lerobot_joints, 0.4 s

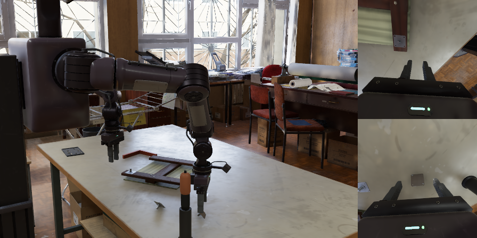R joints 85 25 -128 77 -49 4 9, 508 -178 49, 0 0 -100, -69 -72 0, 84. L joints 83 68 -114 109 -62 -12 -110, 385 319 111, 0 -1 -100, -86 -51 0, 29. Torso joints 813. Base. Camera -292 -1245 651, 54 82 -21, 84 -55 0
{"right_j1.pos": 85.2, "right_j2.pos": 24.6, "right_j3.pos": -128.4, "right_j4.pos": 76.8, "right_j5.pos": -49.4, "right_j6.pos": 3.9, "right_j7.pos": 9.2, "right_grip.pos": 77, "left_j1.pos": 83.1, "left_j2.pos": 67.7, "left_j3.pos": -113.6, "left_j4.pos": 109.1, "left_j5.pos": -61.9, "left_j6.pos": -11.8, "left_j7.pos": -110.2, "left_grip.pos": 26, "t1.pos": 812.8, "forward.pos": 0.0, "left.pos": 0.0, "turn_left.pos": 0.0}

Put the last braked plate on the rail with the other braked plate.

{"right_j1.pos": 81.2, "right_j2.pos": 22.4, "right_j3.pos": -128.8, "right_j4.pos": 72.1, "right_j5.pos": -47.2, "right_j6.pos": 3.7, "right_j7.pos": 8.0, "right_grip.pos": 77, "left_j1.pos": 83.1, "left_j2.pos": 67.7, "left_j3.pos": -113.6, "left_j4.pos": 109.1, "left_j5.pos": -61.9, "left_j6.pos": -11.8, "left_j7.pos": -110.2, "left_grip.pos": 26, "t1.pos": 812.8, "forward.pos": 0.1, "left.pos": 0.0, "turn_left.pos": 0.0}
